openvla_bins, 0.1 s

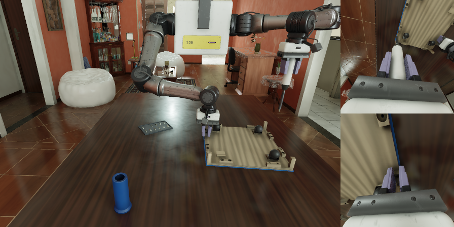R 161 85 931, -2 93 37, -99 -6 9, 13. L 467 -170 814, -1 92 39, -100 -2 1, 30. Base. Camera 466, 1 -92 -39

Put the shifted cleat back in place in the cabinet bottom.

128 128 128 128 128 128 75 128 128 128 128 128 128 3 128 128 128
